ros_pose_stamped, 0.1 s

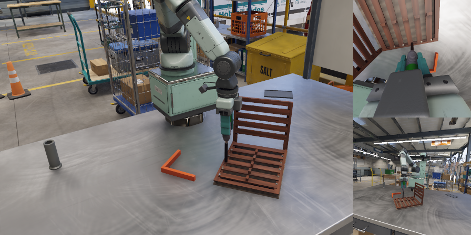R 433 -74 158, 1 1 -100, 62 -78 0, 29. Camera 1164 -625 656, -80 40 -44, 47 88 -6
pose: {position: {x: 0.4328, y: -0.0743, z: 0.1576}, orientation: {x: -0.944, y: -0.329, z: -0.006, w: 0.003}}
gripper: {position: 0.0294}

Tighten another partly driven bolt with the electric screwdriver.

pose: {position: {x: 0.4325, y: -0.0745, z: 0.1551}, orientation: {x: -0.944, y: -0.329, z: -0.007, w: 0.002}}
gripper: {position: 0.0000}
